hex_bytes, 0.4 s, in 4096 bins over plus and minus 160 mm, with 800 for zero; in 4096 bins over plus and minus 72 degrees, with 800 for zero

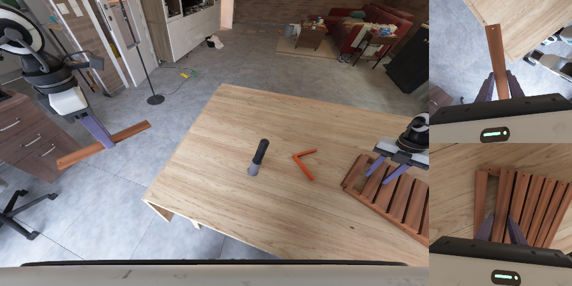R 655 528 266, 13 98 -15, 64 -19 -74, 40. L -316 316 278, 0 100 0, 64 0 -76, 35. Base. Head 0 50. Camera 574, 0 77 64, 100 0 0

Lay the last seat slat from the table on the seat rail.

7E583D6D38627FA7FFA1D800800800800800800CDE800800800800800
